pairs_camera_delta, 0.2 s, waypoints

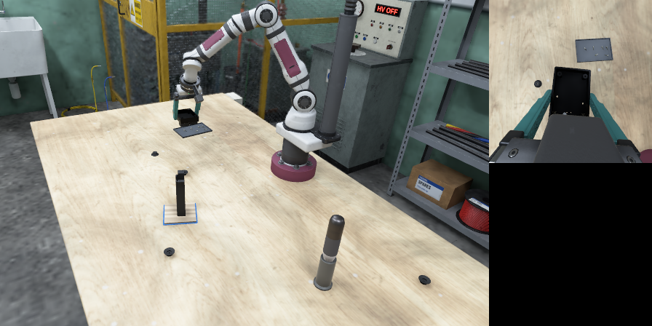R -222 -182 1409, -21 62 76, 90 -18 39, 71. Camera 728, 6 -86 -50

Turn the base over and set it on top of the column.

position x=-1 y=+14 z=-54 rotation rx=+0.1 ry=-9.2 rz=-5.2 grip=-6
